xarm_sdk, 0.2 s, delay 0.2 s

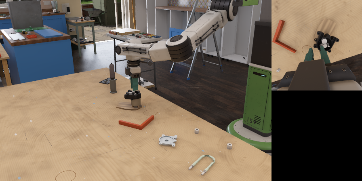R 711 -238 132, 1 -1 -100, -24 -97 0, 27. Base. Camera 1374 985 645, -45 -82 -36, -87 49 -4
arm.set_servo_cartesian([710.5, -238.4, 131.9, 179.7, -0.6, -13.8])
arm.set_gripper_position(240)
base.move(0.0, 0.0, 0.0)

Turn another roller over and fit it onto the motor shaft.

arm.set_servo_cartesian([690.0, -151.1, 141.0, 179.7, -0.4, -13.7])
arm.set_gripper_position(303)
